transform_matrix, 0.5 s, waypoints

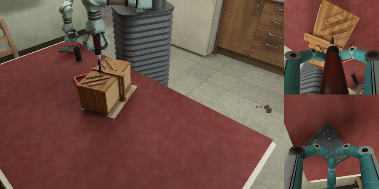R 519 -197 72, 7 8 -99, 98 -17 5, 12, tips 0 -14 133, 12 7 133, -12 7 133. L 441 509 325, 2 2 -100, 99 16 2, 27, tips 0 25 132, 17 -11 131, -17 -10 131. Base. Camera 627 1545 835, -29 -74 -61, -93 38 -1
right matrix: 0.162 0.985 0.067 0.519 0.983 -0.167 0.076 -0.197 0.086 0.054 -0.995 0.072; gripper: 0.012; thumb: 0.000 -0.014 0.133; index: 0.012 0.007 0.133; middle: -0.012 0.007 0.133
left matrix: -0.163 0.986 0.016 0.441 0.987 0.163 0.015 0.509 0.012 0.018 -1.000 0.325; gripper: 0.027; thumb: 0.000 0.025 0.132; index: 0.017 -0.011 0.131; middle: -0.017 -0.010 0.131
base: 0.000 0.000 0.000

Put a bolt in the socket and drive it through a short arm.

right matrix: 0.161 0.985 0.067 0.519 0.983 -0.166 0.076 -0.197 0.086 0.054 -0.995 0.072
left matrix: -0.163 0.987 0.015 0.443 0.987 0.162 0.016 0.507 0.013 0.017 -1.000 0.326; gripper: 0.012; thumb: 0.000 0.012 0.124; index: -0.003 0.002 0.113; middle: 0.000 -0.001 0.118
